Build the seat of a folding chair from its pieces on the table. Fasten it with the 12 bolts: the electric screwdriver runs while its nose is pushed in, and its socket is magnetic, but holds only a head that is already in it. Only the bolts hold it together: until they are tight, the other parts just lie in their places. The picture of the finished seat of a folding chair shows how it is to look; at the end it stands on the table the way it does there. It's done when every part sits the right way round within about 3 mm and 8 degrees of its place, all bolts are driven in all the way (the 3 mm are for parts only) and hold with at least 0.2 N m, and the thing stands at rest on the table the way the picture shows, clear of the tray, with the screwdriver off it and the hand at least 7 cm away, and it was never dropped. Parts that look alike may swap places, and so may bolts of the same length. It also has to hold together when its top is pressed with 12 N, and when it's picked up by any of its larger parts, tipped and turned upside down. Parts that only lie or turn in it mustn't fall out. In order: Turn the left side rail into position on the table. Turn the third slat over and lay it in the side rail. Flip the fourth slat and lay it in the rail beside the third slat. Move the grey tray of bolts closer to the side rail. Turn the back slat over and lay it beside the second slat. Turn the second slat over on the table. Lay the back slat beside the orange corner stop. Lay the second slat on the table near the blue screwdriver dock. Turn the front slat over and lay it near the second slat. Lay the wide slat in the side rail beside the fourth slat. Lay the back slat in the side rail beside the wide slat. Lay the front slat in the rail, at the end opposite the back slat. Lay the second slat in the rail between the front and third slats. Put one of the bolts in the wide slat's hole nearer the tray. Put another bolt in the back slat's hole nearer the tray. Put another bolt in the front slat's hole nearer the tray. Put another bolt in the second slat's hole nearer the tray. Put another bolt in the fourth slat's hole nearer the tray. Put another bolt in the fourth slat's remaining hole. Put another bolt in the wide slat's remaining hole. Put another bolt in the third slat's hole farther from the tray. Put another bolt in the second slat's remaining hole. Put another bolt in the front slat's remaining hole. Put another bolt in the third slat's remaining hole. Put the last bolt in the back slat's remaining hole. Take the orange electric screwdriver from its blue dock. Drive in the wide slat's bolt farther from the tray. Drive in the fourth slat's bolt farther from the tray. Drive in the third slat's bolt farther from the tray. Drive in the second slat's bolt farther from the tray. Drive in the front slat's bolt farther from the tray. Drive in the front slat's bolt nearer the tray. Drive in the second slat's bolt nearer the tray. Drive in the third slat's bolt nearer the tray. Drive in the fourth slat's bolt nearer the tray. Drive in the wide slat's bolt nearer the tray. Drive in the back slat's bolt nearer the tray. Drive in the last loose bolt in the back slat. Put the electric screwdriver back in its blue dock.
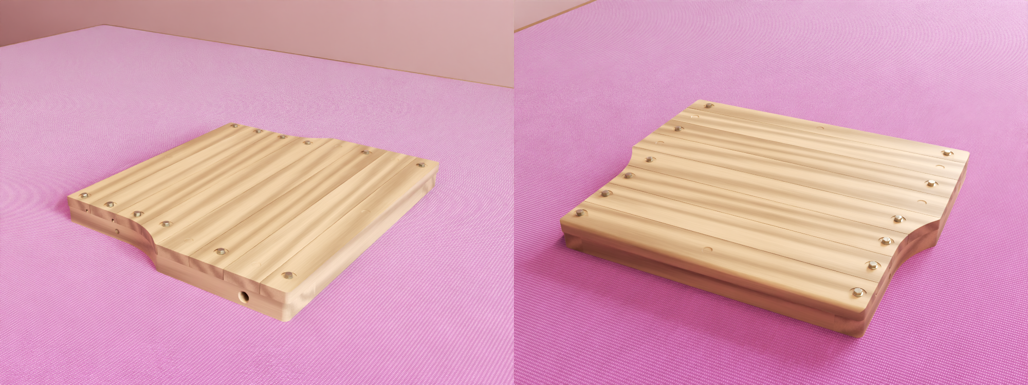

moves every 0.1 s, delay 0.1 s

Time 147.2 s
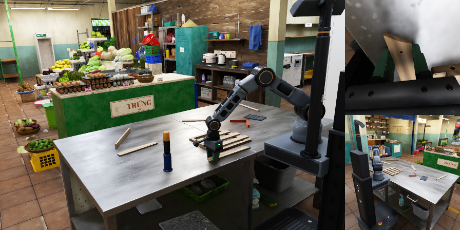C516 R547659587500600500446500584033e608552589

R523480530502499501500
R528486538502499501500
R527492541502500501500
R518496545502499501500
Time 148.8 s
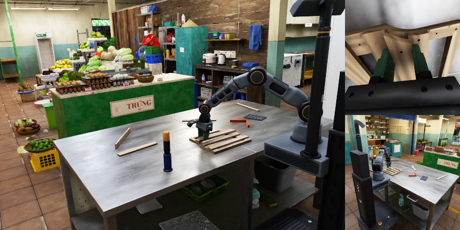C516 R539652642493599508444489582033e610555614

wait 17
R500500500
R500504500500500499500
R500507499
R501508498501500499500
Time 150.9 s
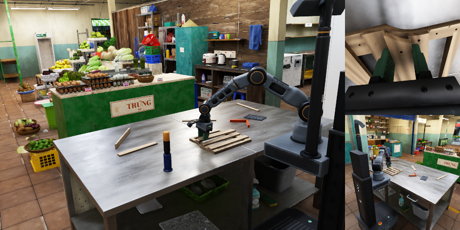C516 R539653642493599508444490582033e609556615

R502505498500500499500
R502503499498500498500
R501501500496500498500
R500501499495500497500
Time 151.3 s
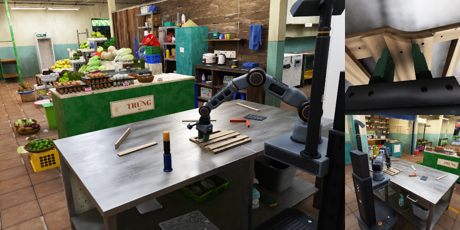C516 R540655641495600507444491582033e608557615

R500501499494500497500
R500501500495500498500
R500501500497500500500
R500500500499500501500
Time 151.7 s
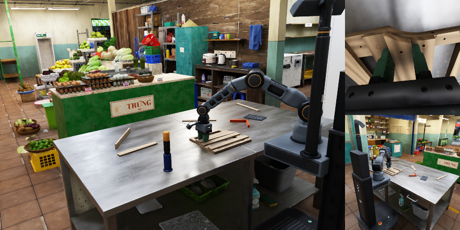C516 R540656641499600499444500583033e608560617

hold
hold
R500500500
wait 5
R500500500499500501514
R500500500499500501508
hold
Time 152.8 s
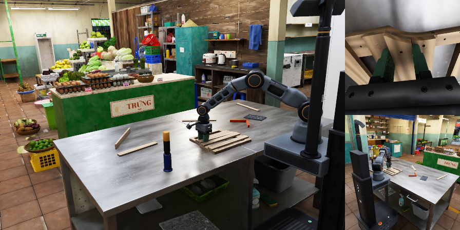C516 R540656641498600498443500583033e608560617

hold
R500497500
R500489500
R500483500
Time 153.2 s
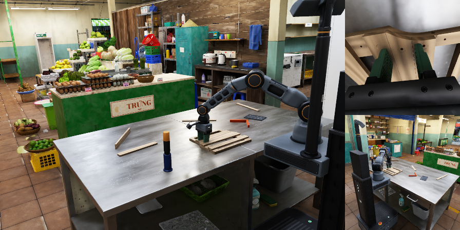C516 R540655641497600498444500583041e608560617

R500483500
R500487500
hold
hold
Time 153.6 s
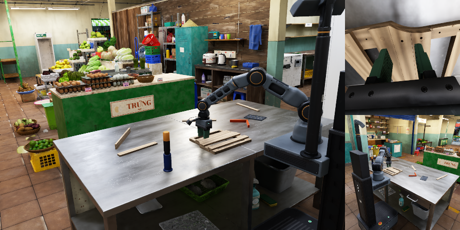C516 R540649641497600498444500583041e610556616

hold
hold
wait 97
R501498501500500500521
R503490504500501500500
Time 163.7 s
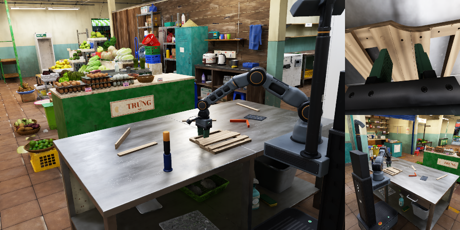C516 R540648641497600498444500583041e610556616

R507481508500502501500
R517483519499506503500
R528493531497510504500
R534499538497511505500
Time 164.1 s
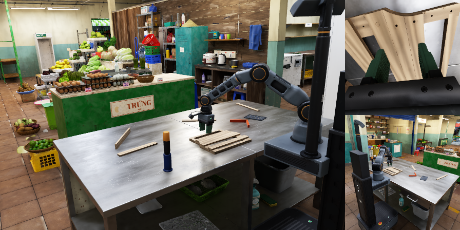C516 R545642647494600497449500586056e614552617

R536501539498511505500
R536502538498511505500
R535503538498511505500
R535502538498512505500
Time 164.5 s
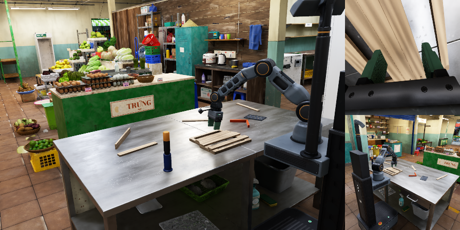C516 R560643664486599494464500593062e623546626

R535501538499512505500
R535501539499511505500
R536501539499511506500
R536502538499511506500
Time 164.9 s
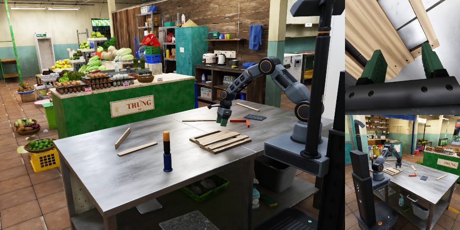C516 R575644681477597495481500598062e632545633

R536502538500511505500
R535502538500512505500
R534502539500512506500
R534502540501511506500
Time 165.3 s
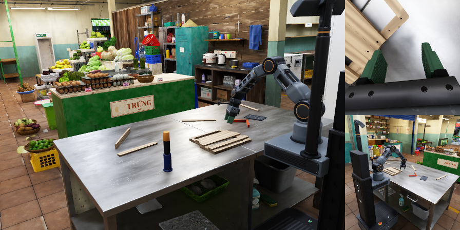C516 R590645698468595499498501600062e640545641

R534502540501511505500
R535501539501512505500
R535502538501512505500
R536502539502511505500
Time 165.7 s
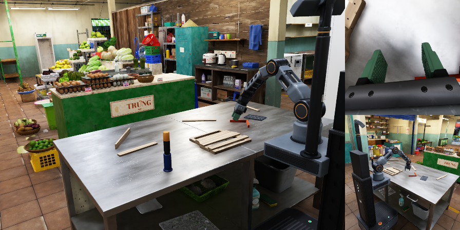C516 R604645716460592506515500599062e648549649

R536502541502511506500
R536501541502512506500
R536500540502512505500
R536500539503511505500
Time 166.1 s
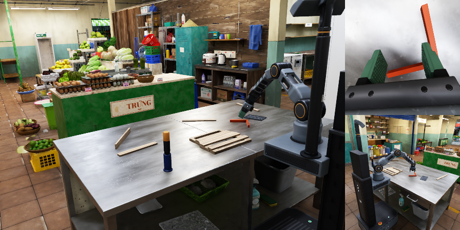C516 R620646734454588515532501595062e657555656

R536501538503511505500
R536501539503512505500
R535500540503512505500
R536500541504512505500
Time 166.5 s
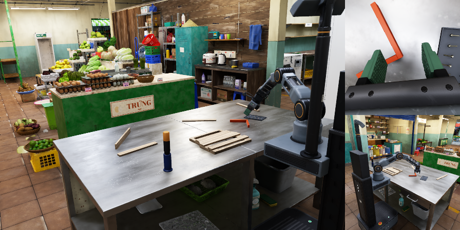C516 R635646751451583526548500588062e665564663

R536500539504511505500
R533500537504511504500
R528501533503510503500
R519505523502507502500
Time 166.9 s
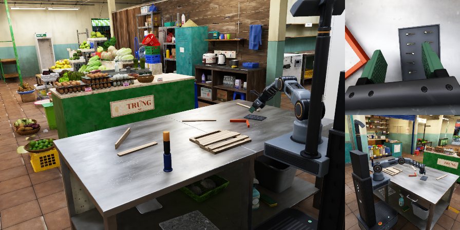C516 R649646768451578538561500579062e672578668

R510509512502503501500
R504507505
hold
hold
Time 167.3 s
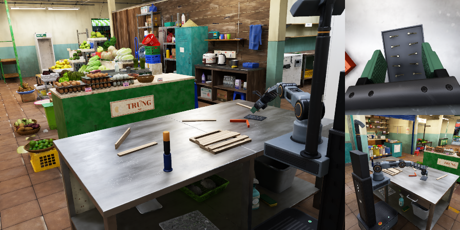C516 R654649773452577542565499576062e675589670

hold
hold
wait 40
R500502500
R499509500
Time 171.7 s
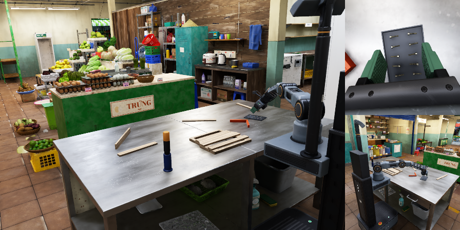C516 R653649773452577542565499576062e675589670

R499516500
R499519499
R500517499
R501512499
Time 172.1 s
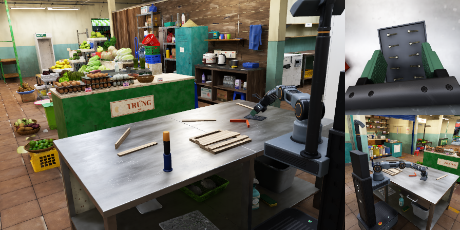C516 R653656773452577542565499576062e675593671

R501508500
R500505500
R499505500
hold
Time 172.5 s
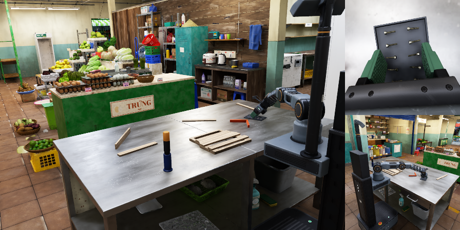C516 R653659773452577542565499576062e675596671

R500501500
hold
hold
hold
R500501500500500500515
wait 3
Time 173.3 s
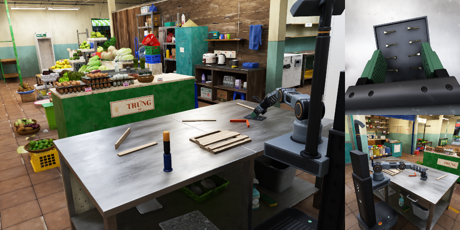C516 R653659773452577542565500576065e675597671

hold
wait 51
R500499500
R500497500
R500494500
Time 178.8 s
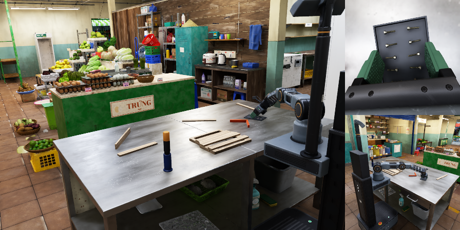C516 R653659773452577542565500576072e675597671

R500491500
R500489500
hold
R500495500
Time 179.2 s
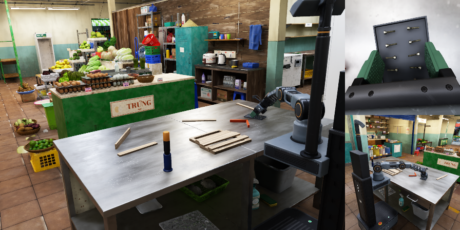C516 R653657773452577542565500576072e675595671

hold
hold
hold
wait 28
R500493498
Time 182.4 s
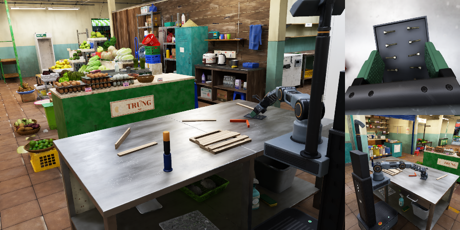C516 R653657773452577542565499576072e675595671

R499483494500498500500
R498476489500494500500
R497478480500489500500
R495485474500485501500
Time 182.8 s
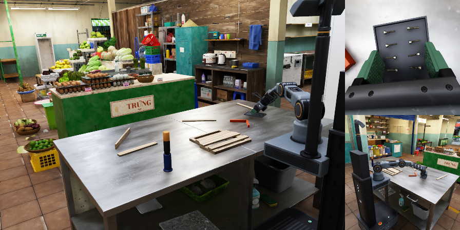C516 R652651770449577539560500580072e675588670

R494490472500484500500
R494494472500484500500
R494495471500484500500
R494495471500484500500
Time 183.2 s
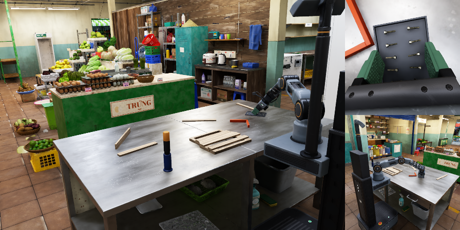C516 R650648758441577526540500592072e676576668

R495496471500484500500
R495497472500483500500
R495496472499484500500
R495495471499484500500
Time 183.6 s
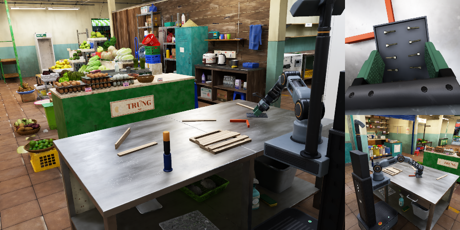C516 R648647746437577511516499599072e676570665

R495496470500484500500
R496497470500484500500
R495497471500484500500
R495497471499483500500
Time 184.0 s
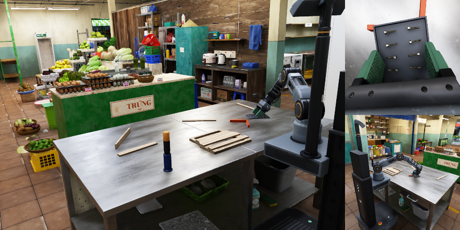C516 R646646733436577496493500600072e675564663

R495497471499483500500
R496497471500484500500
R496497471500484500500
R496498471500484500500
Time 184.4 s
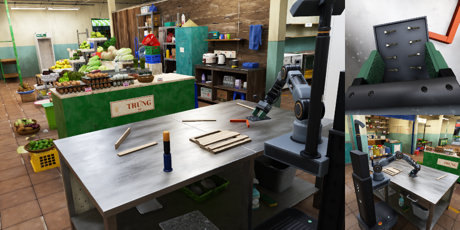C516 R644646721439577480469500595072e673560661

R496500472500484500500
R496500471499484500500
R495498472499484500500
R496497472500484500500
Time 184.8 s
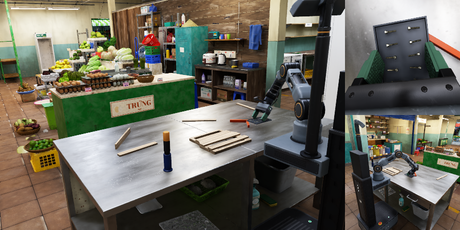C516 R642646708446577466447500585072e671556659

R496497473500484500500
R497498473500484500500
R497498473500484500500
R497498473500484500500
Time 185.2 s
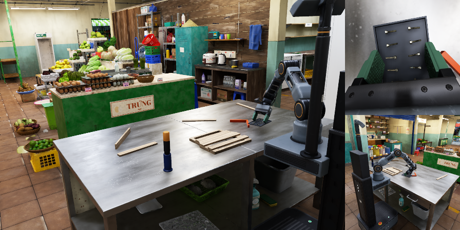C516 R641646696456577454428500569072e668552656

R497498473499484500500
R496499474499484500500
R497502474500485500500
R498508477500486500500
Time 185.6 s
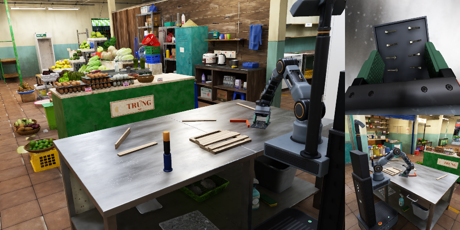C516 R639647685468577444413500550072e664549653

R498521484500490500500
R498528491500494500500
R500524496
R501514499
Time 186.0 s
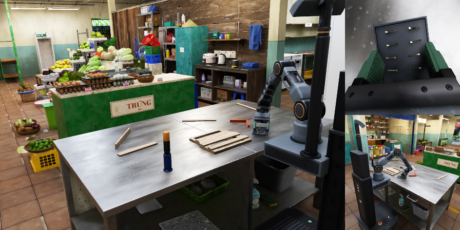C516 R639657678476577440407500538072e661552655

R501505501
hold
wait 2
R501499501500500500490
R501499501500500500490
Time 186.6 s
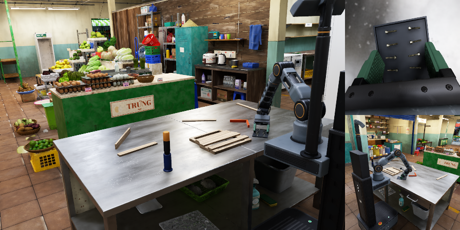C516 R639659678475576440407500538072e660554656

R501499501500500500490
R500500501500500500496
hold
hold
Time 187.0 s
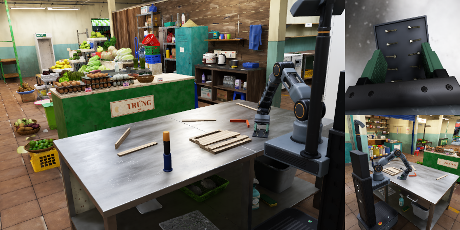C516 R639659679475576440407500538062e661554656

hold
hold
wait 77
R500494498500500499530
R498483496501498499500
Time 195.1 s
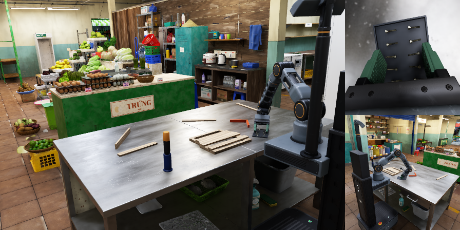C516 R639659678476577440407500538063e661554657

R493474489503492499500
R485471478505484498500
R479472469508478498500
R476476465509475498500
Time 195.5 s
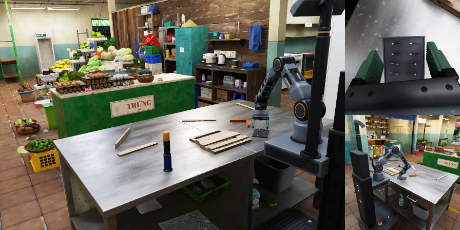C516 R635648672487581442402500522081e658546649

R475478464509474499500
R475478463510473500500
R475478463510473501500
R475478464509474502500
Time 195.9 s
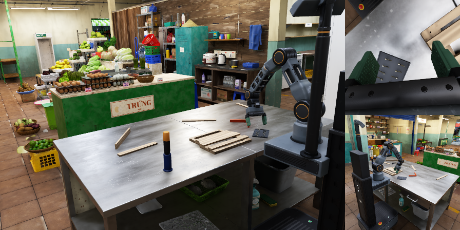C516 R624638655509589455402500482093e650533631

R475478464509474503500
R475477464509474504500
R474477464508473505500
R474478464508473506500
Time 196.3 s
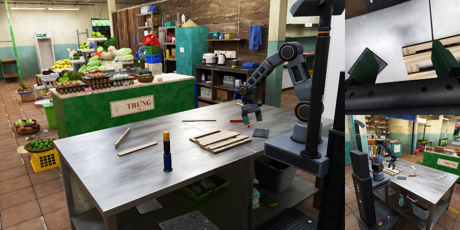C516 R614629640518595474416501445093e651525613

R473478463507474507500
R471477462506474508500
R470477463505474508500
R470477463504474509500
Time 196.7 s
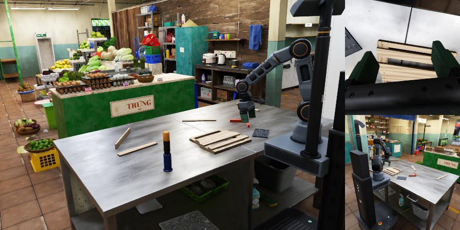C516 R602619623515598491445501417093e657521600

R472478465503475509500
R474480468503477508500
R479483474502482507500
R485489482500488505500
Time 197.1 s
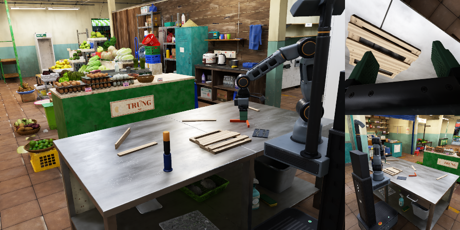C516 R591610608505600501478502403093e662520594

R491494491500493503500
R496498497
hold
hold
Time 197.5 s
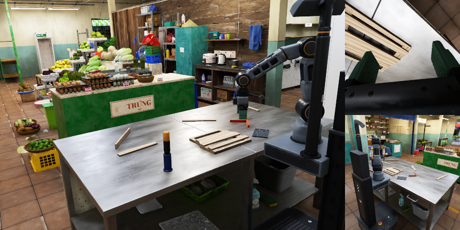C516 R588608605501600501486501401093e663520593

hold
hold
B493500500
B480500500
B469500501
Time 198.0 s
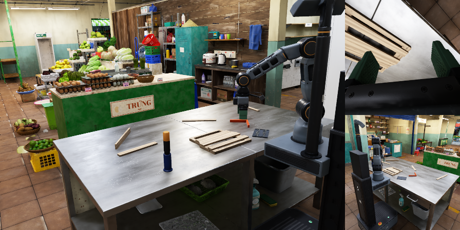C516 R589608603501600501486501401093e663520593

R501499498 B470500501
B481500501
B493500498
R499501504 B499500493
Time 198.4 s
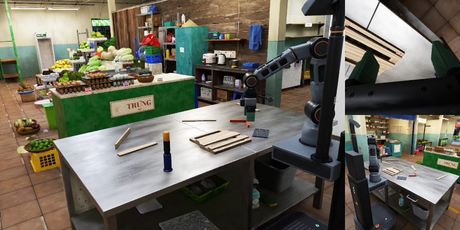C516 R595607594501600501486501401093e670520583

R501500505500501500500 B498500486
R503500508500502500500 B497500478
R504500509500503500500 B496500471
R504500510500504500500 B495500465
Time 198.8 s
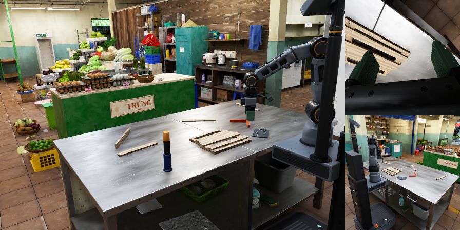C516 R597608600501600501480501402093e671520583

R504500509500503500500 B493500460
R504500509500503500500 B492500454
R504500508500503500500 B491500448
R505500508500503500500 B491500442
